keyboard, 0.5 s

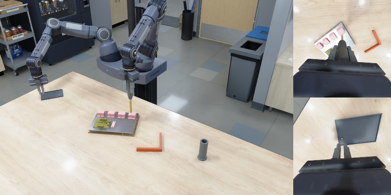R -720 956 1551, 0 100 1, 96 0 28, 9. L -107 778 1283, -3 100 -1, 68 1 -73, 31. Base. Camera 1007, -1 54 84, 100 2 0

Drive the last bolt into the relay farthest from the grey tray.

R> d1 f3 L> d1 f2 s1 x31
